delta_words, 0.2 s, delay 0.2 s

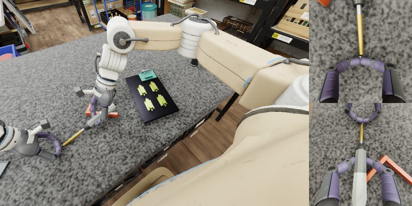R -215 416 247, -41 84 -35, -61 3 79, 20, tips 0 -18 146, 0 18 145. L -333 463 159, 24 95 19, 60 1 -80, 0, tips 0 7 129, 0 -6 130. Base. Head -37 52. Camera 462, 0 79 61, 100 0 0

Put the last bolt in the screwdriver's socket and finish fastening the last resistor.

R left 5 down 2 near 4 close 15t500534481i500455470 L down 1 near 1 tipaway 0t500493496i500514489 B500500500
